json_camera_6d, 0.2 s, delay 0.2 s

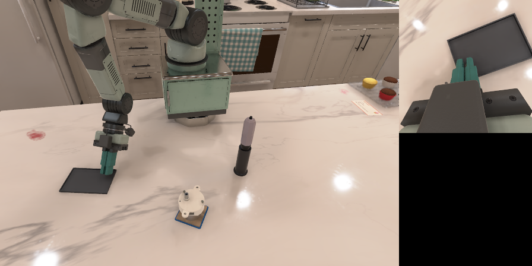R -301 121 740, -16 99 0, -97 -16 17, 6. Camera 596, 2 -77 -63
{"arm": {"position": [-0.301, 0.121, 0.740], "rotation": [-0.165, -0.028, -0.986, -0.973, -0.160, 0.167], "gripper": 0.006}}

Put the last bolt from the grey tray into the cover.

{"arm": {"position": [-0.284, 0.099, 0.707], "rotation": [-0.277, 0.085, -0.957, -0.941, -0.225, 0.252], "gripper": 0.000}}
